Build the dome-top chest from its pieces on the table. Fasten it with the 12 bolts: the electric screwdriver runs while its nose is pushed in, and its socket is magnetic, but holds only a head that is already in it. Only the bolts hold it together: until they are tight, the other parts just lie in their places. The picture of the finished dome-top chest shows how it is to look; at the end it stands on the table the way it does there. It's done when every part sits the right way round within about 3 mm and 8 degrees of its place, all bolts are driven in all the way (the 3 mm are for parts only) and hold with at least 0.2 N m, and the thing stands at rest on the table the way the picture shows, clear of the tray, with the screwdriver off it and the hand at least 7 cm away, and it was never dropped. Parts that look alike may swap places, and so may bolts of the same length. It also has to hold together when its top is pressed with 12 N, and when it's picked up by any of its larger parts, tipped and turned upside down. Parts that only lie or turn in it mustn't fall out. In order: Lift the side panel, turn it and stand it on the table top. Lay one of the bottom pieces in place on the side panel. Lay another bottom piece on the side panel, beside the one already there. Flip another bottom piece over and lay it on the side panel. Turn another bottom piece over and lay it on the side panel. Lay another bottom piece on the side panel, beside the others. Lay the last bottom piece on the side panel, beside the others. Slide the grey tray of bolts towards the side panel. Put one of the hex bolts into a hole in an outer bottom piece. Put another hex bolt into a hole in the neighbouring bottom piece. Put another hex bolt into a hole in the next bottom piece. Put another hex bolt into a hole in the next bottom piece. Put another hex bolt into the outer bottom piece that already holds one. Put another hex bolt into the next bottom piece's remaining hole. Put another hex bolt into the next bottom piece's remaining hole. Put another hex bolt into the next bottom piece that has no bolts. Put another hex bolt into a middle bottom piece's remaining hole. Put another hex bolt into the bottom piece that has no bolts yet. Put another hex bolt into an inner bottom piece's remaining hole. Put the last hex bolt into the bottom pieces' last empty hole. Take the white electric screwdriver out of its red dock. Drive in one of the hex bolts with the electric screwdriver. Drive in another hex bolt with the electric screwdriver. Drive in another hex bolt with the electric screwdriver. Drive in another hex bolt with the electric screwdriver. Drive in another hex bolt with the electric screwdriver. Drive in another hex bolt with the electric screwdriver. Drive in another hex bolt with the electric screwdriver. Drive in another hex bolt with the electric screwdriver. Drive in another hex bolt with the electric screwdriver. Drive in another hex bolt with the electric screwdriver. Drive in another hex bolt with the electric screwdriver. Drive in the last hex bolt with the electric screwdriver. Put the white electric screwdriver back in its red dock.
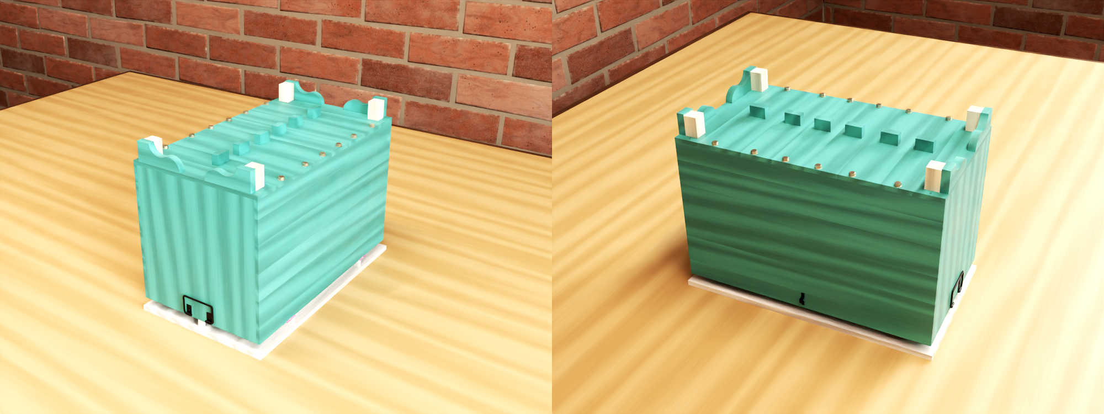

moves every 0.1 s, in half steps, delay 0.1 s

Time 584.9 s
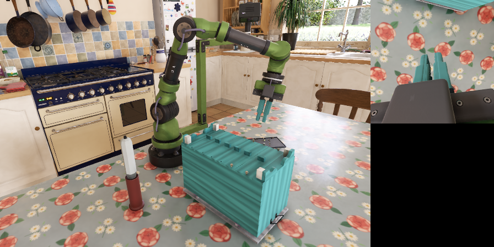C523 R563576432477596486411485542010e500497445

R553542576483486503500e565528506
R552546575482488501500
R552548575483488500500
R550552574484488498500
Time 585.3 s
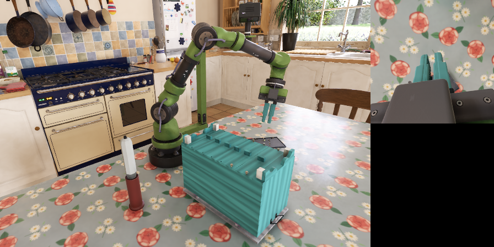C523 R575586451478592469407489535010e518506448

R548556573485488497500
R547560571485488494500
R545562567485488494500
R539566558485488494500
